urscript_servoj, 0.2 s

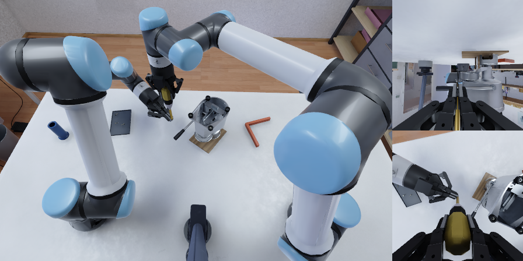R joints 44 23 73 96 89 54, 437 130 270, -1 -1 -100, -18 -98 1, 34. L joints -4 29 104 68 47 18, 451 147 103, -62 -73 -30, 76 -65 0, 2. Camera -91 2 850, 53 2 -85, 3 -100 0
servoj([0.7657, 0.4001, 1.2808, 1.6701, 1.5615, 0.9452]) # right
rq_move(154) # right
servoj([-0.0696, 0.5046, 1.8208, 1.1831, 0.8140, 0.3060]) # left
rq_move(248) # left

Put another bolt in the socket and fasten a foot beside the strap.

servoj([0.7651, 0.4000, 1.2786, 1.6671, 1.5598, 0.9446]) # right
rq_move(182) # right
rq_move(203) # left
